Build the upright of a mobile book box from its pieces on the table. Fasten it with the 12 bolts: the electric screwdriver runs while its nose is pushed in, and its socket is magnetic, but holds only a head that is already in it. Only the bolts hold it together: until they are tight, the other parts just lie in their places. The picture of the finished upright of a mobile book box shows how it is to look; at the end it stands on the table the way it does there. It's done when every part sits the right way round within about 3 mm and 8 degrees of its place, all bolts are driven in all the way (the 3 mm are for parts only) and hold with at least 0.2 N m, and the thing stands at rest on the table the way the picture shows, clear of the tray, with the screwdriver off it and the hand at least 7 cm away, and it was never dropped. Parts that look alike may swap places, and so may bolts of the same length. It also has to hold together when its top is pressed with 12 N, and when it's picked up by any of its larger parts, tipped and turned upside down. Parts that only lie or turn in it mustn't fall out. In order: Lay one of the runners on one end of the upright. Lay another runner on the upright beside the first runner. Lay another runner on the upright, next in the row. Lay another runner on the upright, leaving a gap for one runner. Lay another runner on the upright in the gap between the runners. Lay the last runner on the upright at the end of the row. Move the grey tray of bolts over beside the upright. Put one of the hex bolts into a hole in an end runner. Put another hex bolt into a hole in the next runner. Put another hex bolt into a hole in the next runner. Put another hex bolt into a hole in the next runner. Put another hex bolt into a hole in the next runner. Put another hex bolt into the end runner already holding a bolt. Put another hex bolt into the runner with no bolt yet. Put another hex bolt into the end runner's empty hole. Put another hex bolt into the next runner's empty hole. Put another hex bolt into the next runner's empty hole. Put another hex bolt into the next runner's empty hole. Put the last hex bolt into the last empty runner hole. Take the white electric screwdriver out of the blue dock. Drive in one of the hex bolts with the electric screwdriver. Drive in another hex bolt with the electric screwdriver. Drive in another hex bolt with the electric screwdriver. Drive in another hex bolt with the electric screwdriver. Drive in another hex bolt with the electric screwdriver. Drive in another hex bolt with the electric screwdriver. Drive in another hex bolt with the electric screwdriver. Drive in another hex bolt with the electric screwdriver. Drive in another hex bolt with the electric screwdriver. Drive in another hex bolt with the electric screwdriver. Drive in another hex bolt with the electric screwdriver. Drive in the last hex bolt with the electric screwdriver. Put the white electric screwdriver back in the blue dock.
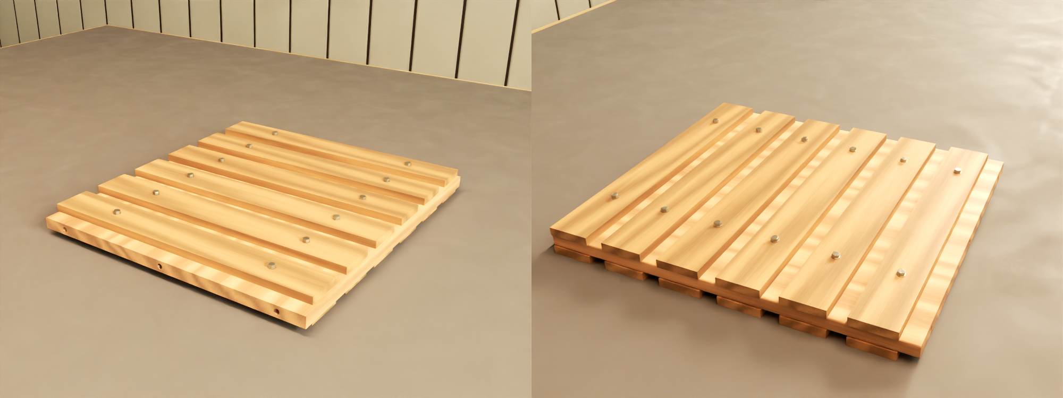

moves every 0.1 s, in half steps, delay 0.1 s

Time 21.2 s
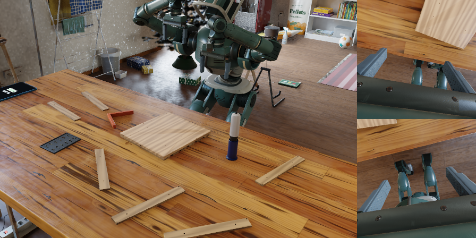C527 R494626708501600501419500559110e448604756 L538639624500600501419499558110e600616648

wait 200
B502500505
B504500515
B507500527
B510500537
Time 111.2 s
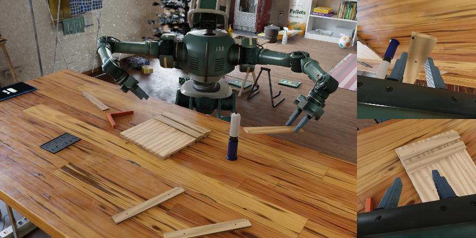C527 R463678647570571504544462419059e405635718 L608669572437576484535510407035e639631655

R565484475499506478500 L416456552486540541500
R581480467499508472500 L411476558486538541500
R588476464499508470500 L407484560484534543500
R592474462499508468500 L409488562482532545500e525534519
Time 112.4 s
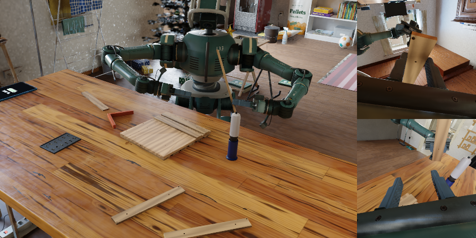C527 R517663624598517492502449414056e415639689 L556661607403490523482466408035e646655660

R579482471501506476500 L457546526482508547500
R565488479501504484500e534524459 L459538520486504535500
R545494488 L463522512493502518500e466528489
R526498493 L474508505
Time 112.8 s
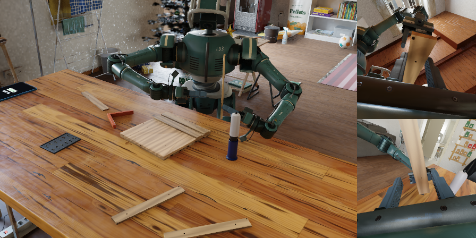C527 R533660619599502489491450414056e423647678 L547670612412464530490451413035e635672657

R512498499 L486500501498500500500
hold
hold
hold
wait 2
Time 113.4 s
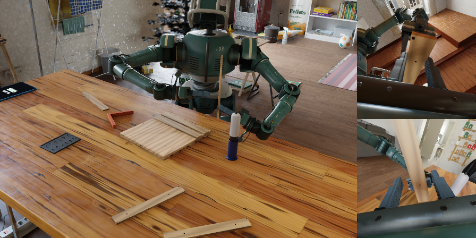C527 R535660618599502489491450414056e425647676 L544670612412464531490450414035e633672656

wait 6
R506500498
R520502499498500500500
R536504498
R542502496
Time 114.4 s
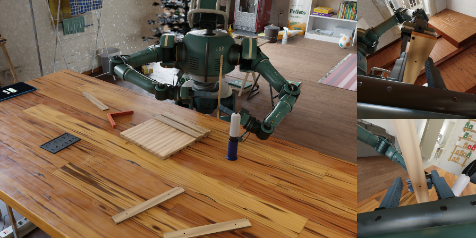C527 R538660618599501489491449414056e426647674 L544670612412464531490450414035e633672656

R540500496
R530500497
R520500499
hold
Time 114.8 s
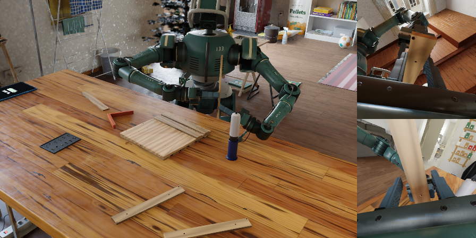C527 R546660617599501489491449414056e432649670 L544670612412464531490450414035e633672656

hold
R498500498500500500460
R500500500500498500460
R500500500500498500460
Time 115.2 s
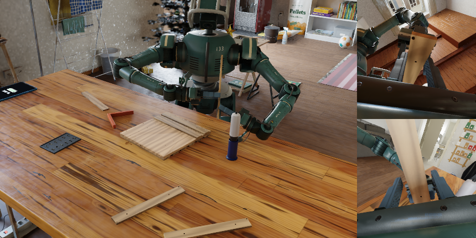C527 R546660617599501489491449414051e432649669 L544670612412464531490450414035e633672656

R500500500500500500460
R500500500500500500462
hold
hold
hold
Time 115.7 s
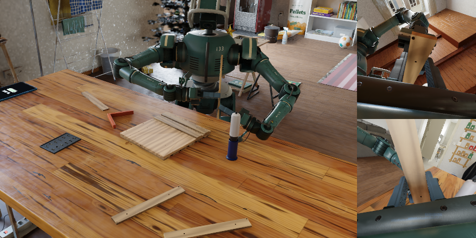C527 R546660617599501489492449414035e432648669 L544670612412464531490450414035e633672656

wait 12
L500500500500500500519
hold
hold
hold
hold
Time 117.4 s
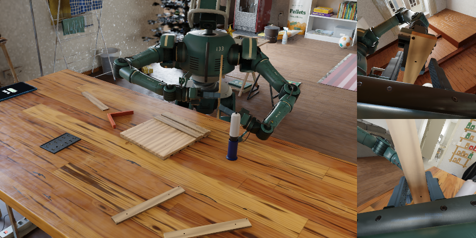C527 R546660617599501489492449414035e432648669 L544670612412464531490450414054e633672656

hold
R492500502 L508500500
R472500505 L524498499
R454504504492500506500 L544498500500500498500
R446514502479498521500 L562500503496500492500
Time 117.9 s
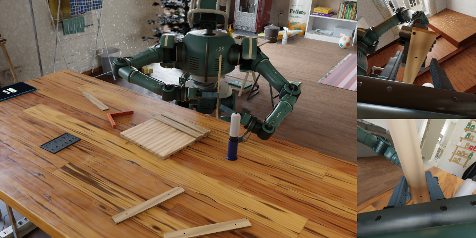C527 R543660617599501489492449414035e430648671 L546670612412464531490450414054e634672656

R450524500466496535500 L574502511493500482500
R460530498458494540500 L579506523487500467500
R468532497456490542500 L577512531484500453500e570436541
R470532495458486544500 L573514535482502447500
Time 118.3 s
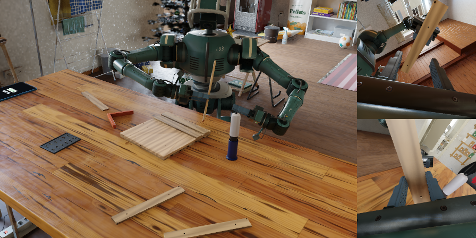C527 R533665617597520489507430428035e426640675 L561671615408478532483448416054e645666662

R468532495460482544500 L570514539480502445500
R466534495460480544500 L572516541480500445500
R466534495460478544500 L574516541480500445500
R468532497462474544500 L574516541480502443500
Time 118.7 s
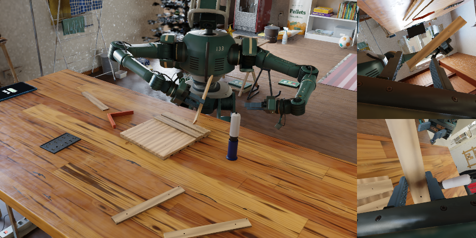C527 R526672616587548490539419456035e427629676 L577674623408521532462448424054e658653673

R468532497466470543500 L572514537480502445500
R464532496468466543500e526460493 L567512533482500451500
R464530496470464543500 L557508526486500461500
R464528496474462543500 L541506520491500472500
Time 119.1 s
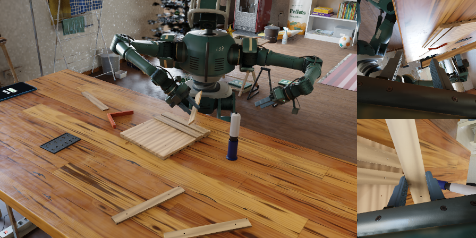C527 R518680616570571492571430490035e432620675 L593677632424560526442457430054e666646685

R464530496478460543500 L526504511495502482500
R462530494478458541500
R464528496482458541500 L502500500
R464528496486456541500 L500500500500500500500
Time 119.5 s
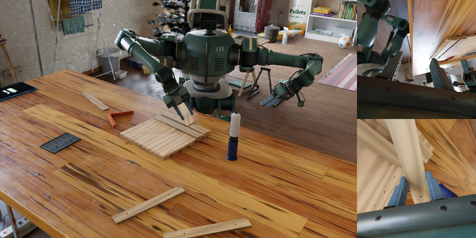C527 R510686615546589494587457526035e438614672 L599678634434571523436463433054e667644689

R462528496488454542500
R460528498492452540500e527502481
R464534498496456536500
R472548499499464530500
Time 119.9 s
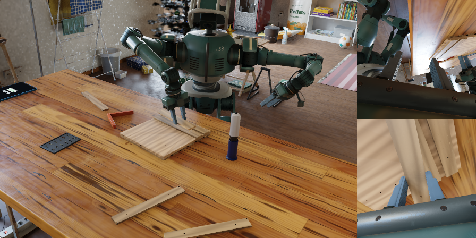C527 R502692615518598497580487558035e445612669 L599678634434571523436463433054e667644689

R482550499501474522500e515530479
R490542500501486512500
R496528500500496504500
R500512500e496512498
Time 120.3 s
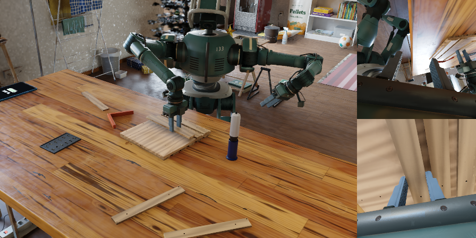C527 R497702614501600499568500573035e448618664 L599678634434571523436463433054e667644689

hold
hold
hold
hold
hold
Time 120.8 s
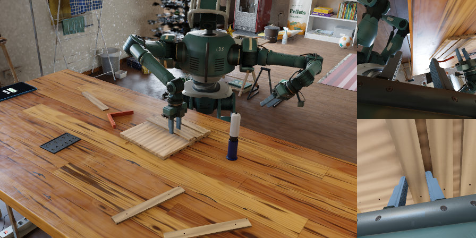C527 R497704614501600499568500574035e448619664 L599678634434571523436463433054e667644689

R500500500
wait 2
R500504500
R502508500
R502508500
R500508500
R500508500
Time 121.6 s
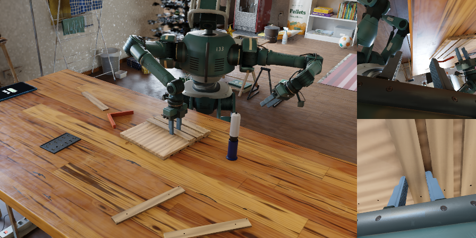C527 R497705614501600499568500574035e448620664 L599678634434571523436463433054e667644689

R500508500
R498506500
R500504500
R500504500
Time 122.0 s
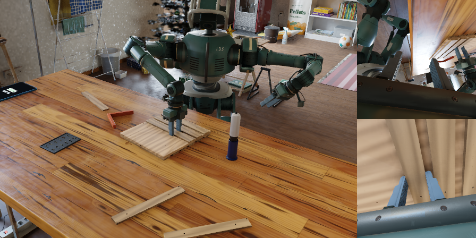C527 R497707614501600499568500574035e448621663 L599678634434571523436463433054e667644689

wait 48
R500504500500500500514
R500504500500500500507 L500500498502494496500
L500498498505484488500
R498490500 L502496498507470480500
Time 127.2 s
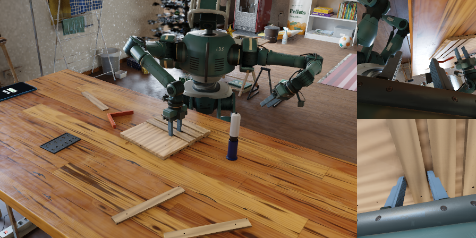C527 R497707614501600499568500574042e448621663 L599678634434572523437464431054e667644689

R498468502 L504494496509458472500
R485448511 L504492494509452468500
R465440529 L504490494509448470500
R442446546 L504490494507444472500e502486508
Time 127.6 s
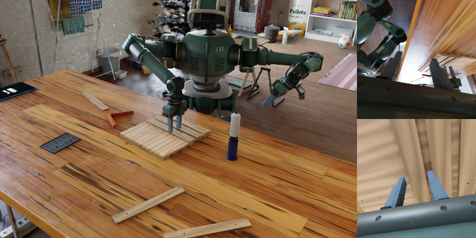C527 R496701615501600499568500574042e446618666 L600677634445583510453480414054e668643691

R429458559 L506490494505444474500
R423468565e417502574 L506490494501442476500
R419470567 L506490494499442480500e500494500
R417468566e424512587 L504490494499444482500
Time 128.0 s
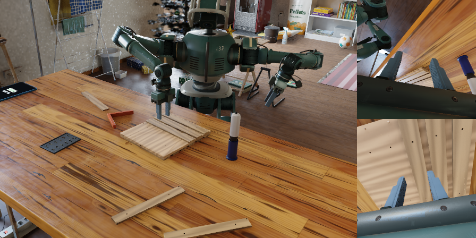C527 R482691627501600498568500574042e431613679 L601675632461592494490489401054e668641692

R419468565e428528589 L504492496497448486500e496488494
R423474561502500500500 L504494496496458490500
R430476555 L502490496496470494500
R446482544 L502498498498484496500
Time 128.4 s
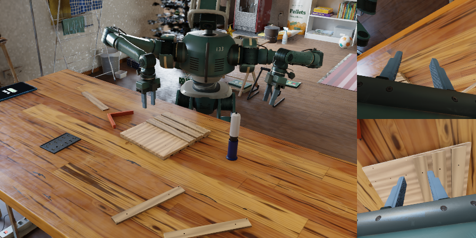C527 R464684641502600498568500574042e415618698 L602673631477595480526486405054e668639692

R463488530
R477494517 L500500500
L500500500500500500500
hold
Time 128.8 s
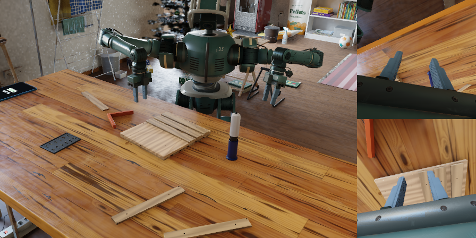C527 R455681648502600498568500574042e409623709 L602672631480595478533485407054e668639691

hold
hold
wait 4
B500501499
B500503496
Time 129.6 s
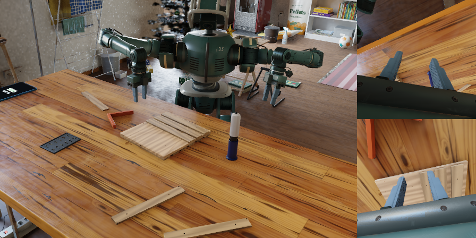C527 R455681648501600499568500574042e410623709 L602672631480595477533485407054e668639691

L500500500 B500507492
B500510487
B500512484
B500515481
